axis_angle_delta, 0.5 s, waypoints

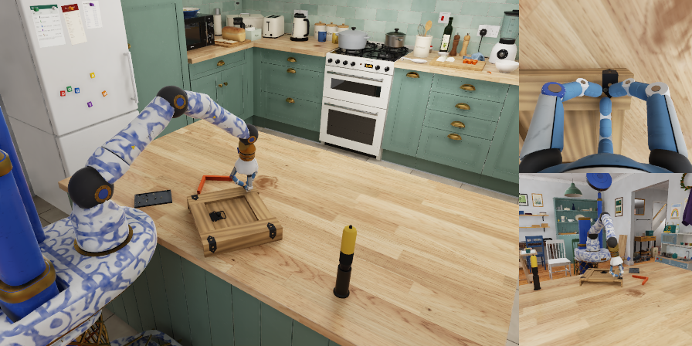R 650 -53 67, 12 16 -98, 42 -90 -10, 13, tips 0 -14 133, 12 7 133, -13 8 133. Base. Camera -383 -873 868, 71 51 -49, 59 -81 0

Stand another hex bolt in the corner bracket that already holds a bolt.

position: -1.2 -1.6 1.2; rotation: -0.82 0.57 0.00 9.4; gripper: 1.3; thumb: 0.0 0.1 0.0; index: 0.0 0.0 0.0; middle: 0.0 0.0 0.0
base: 0.0 0.0 0.0
